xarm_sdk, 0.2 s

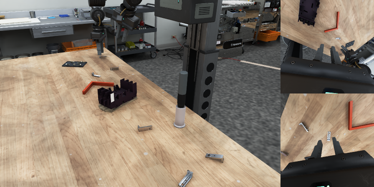R 502 -149 156, -1 0 -100, 58 82 -1, 34. L 484 132 295, 9 -43 -90, 52 -75 41, 24. Base. Camera 889 1140 540, -40 -80 -44, -89 45 -1
right.set_servo_cartesian([502.4, -149.2, 156.1, -179.5, -0.3, 144.9])
right.set_gripper_position(261)
left.set_servo_cartesian([483.7, 132.0, 295.3, 155.7, 8.9, 30.4])
left.set_gripper_position(182)
base.move(0.0, 0.0, 0.0)

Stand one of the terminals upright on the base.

right.set_servo_cartesian([525.0, -168.4, 117.1, -180.1, 0.1, 135.9])
left.set_servo_cartesian([483.7, 132.3, 295.2, 155.8, 8.9, 30.5])
